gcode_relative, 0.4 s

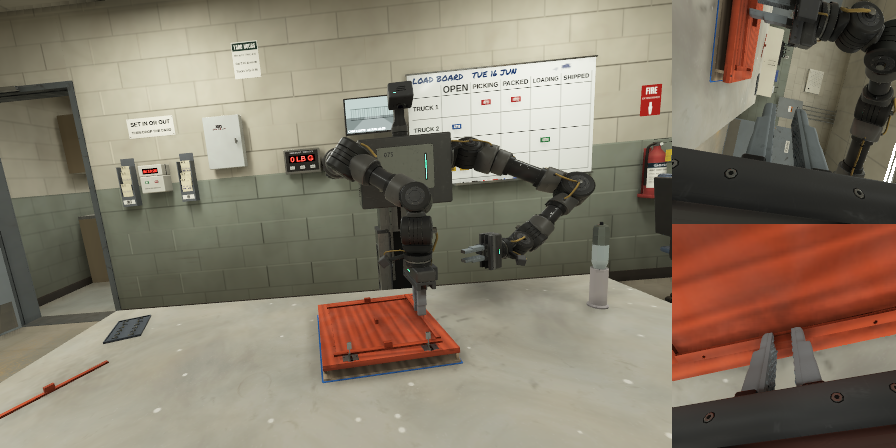R 590 -77 59, -3 0 -100, -99 -10 3, 17. L 414 114 136, 34 -94 0, -1 0 100, 18. Base. Camera 1363 -254 428, -99 -3 -16, -1 100 -9

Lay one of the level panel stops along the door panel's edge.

T1 G91 G1 X2.2 Y0.2 Z-1.4 A0.0 B0.0 C0.0 S0.0
